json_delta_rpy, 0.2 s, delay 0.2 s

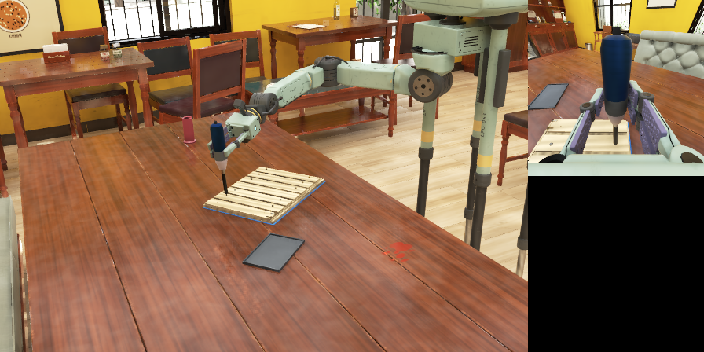R 941 -5 163, 79 54 -28, 57 -82 1, 37. Base. Camera 1398 1373 690, -36 -85 -39, -91 41 -5

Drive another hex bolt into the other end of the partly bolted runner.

{"arm": {"position": {"x": -3.1, "y": -1.1, "z": -0.9}, "rotation": {"roll": 0.6, "pitch": -0.7, "yaw": -0.1}, "grip": 0.16}}
